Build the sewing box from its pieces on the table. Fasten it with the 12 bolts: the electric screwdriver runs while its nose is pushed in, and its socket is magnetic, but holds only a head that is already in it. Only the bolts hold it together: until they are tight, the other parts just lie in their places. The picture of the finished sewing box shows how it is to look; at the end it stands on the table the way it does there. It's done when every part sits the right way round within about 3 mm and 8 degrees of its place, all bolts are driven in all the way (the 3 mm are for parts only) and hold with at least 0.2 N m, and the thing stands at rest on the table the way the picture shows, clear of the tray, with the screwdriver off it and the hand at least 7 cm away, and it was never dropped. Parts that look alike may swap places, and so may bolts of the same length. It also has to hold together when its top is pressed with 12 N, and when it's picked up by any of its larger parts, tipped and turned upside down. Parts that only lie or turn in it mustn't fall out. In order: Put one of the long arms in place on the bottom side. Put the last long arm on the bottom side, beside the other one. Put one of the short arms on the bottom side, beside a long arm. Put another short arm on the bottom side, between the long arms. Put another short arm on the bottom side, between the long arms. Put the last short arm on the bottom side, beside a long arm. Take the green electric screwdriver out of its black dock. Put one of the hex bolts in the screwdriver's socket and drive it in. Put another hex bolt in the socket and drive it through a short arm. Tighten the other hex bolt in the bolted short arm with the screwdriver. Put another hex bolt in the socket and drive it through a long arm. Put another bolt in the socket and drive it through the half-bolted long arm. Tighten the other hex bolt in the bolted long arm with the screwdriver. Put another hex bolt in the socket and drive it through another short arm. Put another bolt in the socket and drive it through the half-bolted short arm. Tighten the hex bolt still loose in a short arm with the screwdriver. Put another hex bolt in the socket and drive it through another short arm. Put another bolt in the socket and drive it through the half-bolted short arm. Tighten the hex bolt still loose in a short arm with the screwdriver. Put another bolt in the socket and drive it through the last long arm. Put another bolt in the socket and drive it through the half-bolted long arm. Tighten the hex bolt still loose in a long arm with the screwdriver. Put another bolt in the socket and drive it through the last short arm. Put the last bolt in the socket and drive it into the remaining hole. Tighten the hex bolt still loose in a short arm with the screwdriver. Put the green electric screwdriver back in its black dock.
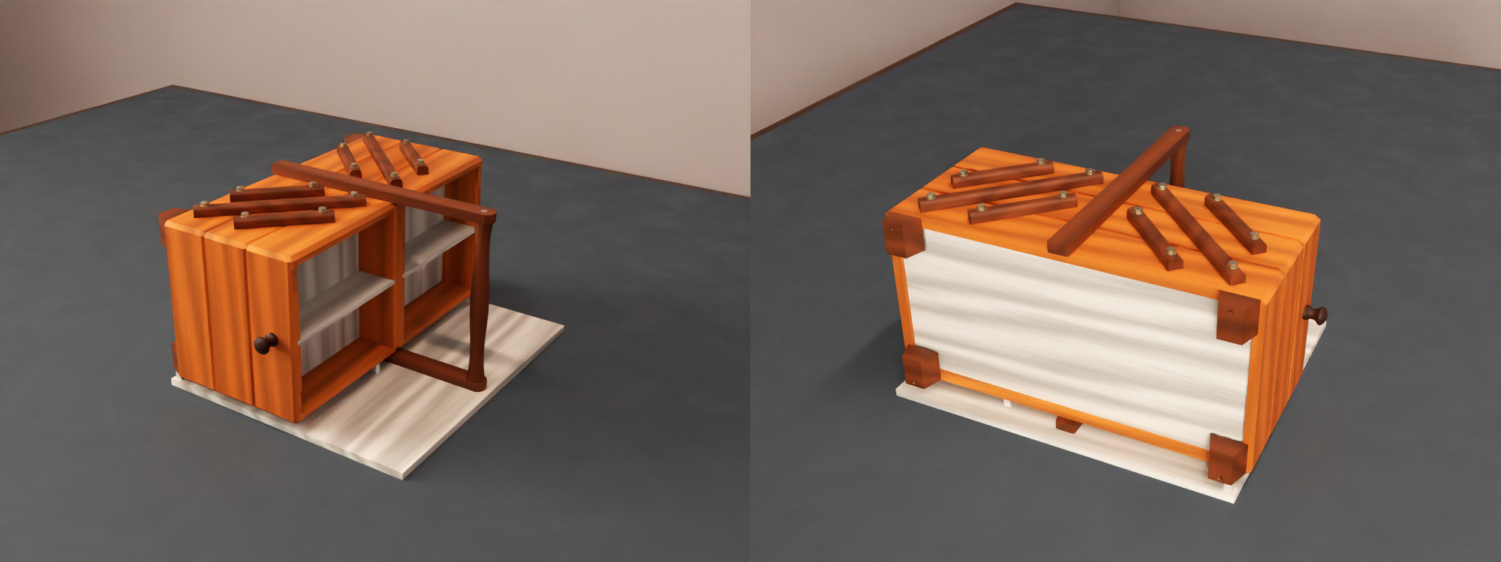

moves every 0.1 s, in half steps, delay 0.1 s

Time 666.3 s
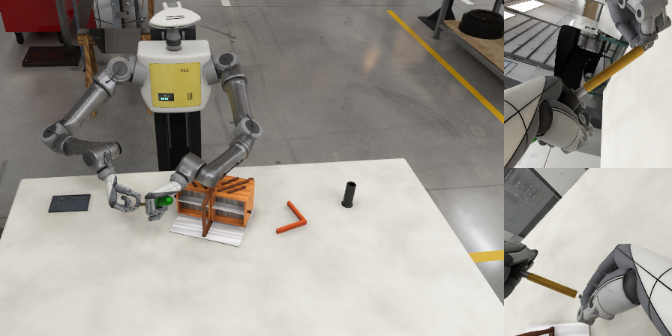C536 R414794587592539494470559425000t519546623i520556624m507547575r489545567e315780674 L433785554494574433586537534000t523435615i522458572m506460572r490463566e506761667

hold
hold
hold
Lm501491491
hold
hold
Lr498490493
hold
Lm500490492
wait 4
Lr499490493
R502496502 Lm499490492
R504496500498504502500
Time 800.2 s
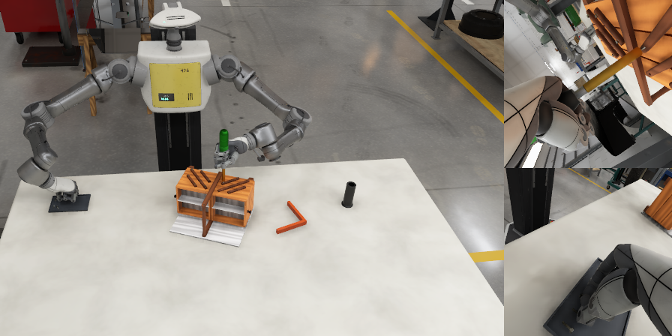C536 R331830630486598517595509529000t519545622i520557623m507547575r489545566e291768693 L483757599469513406595493468000t523435615i522458571m506460572r490461565e561773711

L504498498m499490492
L506498502
L506498506
L501498508
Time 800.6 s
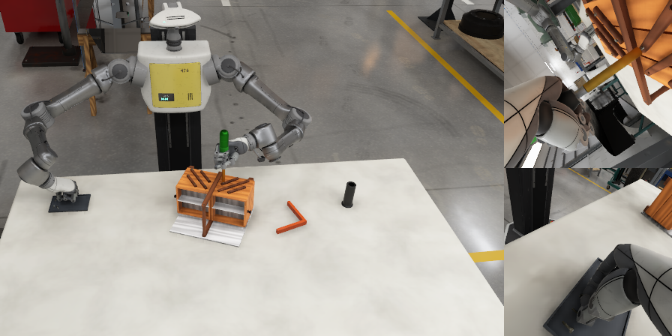C536 R331830630486598517595509529000t519545622i520557623m507547575r489545566e291768693 L483757599470513406595493468000t523435615i522458571m506460572r490461565e561773712

L498498506e494508498
Rt500501499 L496500504m500490492
L498500502
L502500500
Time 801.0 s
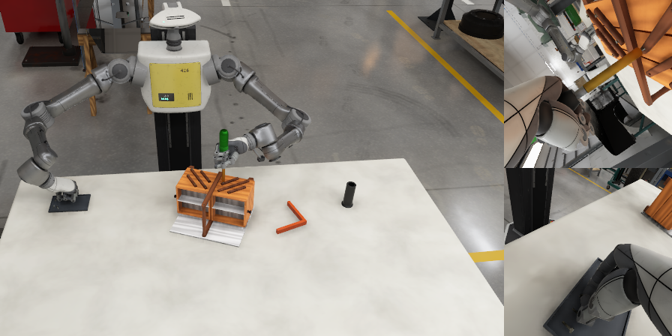C536 R331830630486598517595509529000t519545622i520557623m507547575r489545566e291768693 L483757599469513406595493468000t523435615i522458571m506460572r489461565e561774712

hold
hold
Rt500502500
Rt500502500
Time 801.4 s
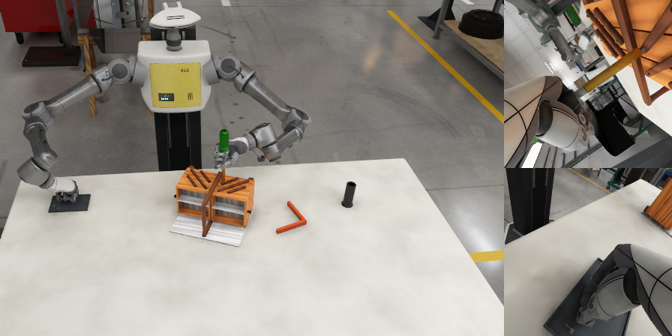C536 R331830630486598517595509529000t519544622i520557623m507547575r489545566e291768693 L483757599469513406595493468000t523435615i522458571m506460572r490461564e561774711

Rt500502500
hold
hold
Lm501490492
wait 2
